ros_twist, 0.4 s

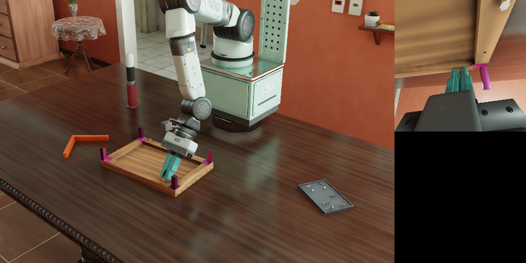R 507 112 45, 64 2 -77, -10 99 -6, 6. Camera 1365 983 815, -67 -58 -46, -65 76 0

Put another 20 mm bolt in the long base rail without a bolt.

twist: {linear: {x: 0.000, y: 0.000, z: -0.003}, angular: {x: 0.00, y: 0.00, z: 0.00}}
gripper: {position: 0.003}
